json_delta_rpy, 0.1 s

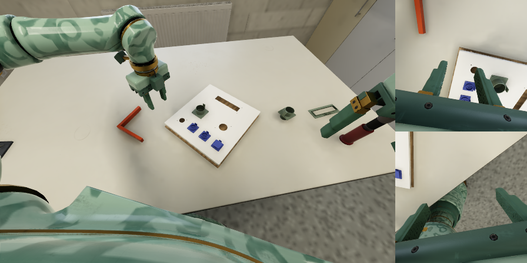R 370 -242 286, 0 0 -100, 0 -100 0, 110. L 469 239 153, 0 0 -100, 91 -42 0, 46. Base. Head 15 58. Camera 170 16 512, 51 14 -85, 26 -97 0

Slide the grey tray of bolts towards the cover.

{"base": {"forward": -4.7, "left": 8.2, "turn_left": 0.8}}
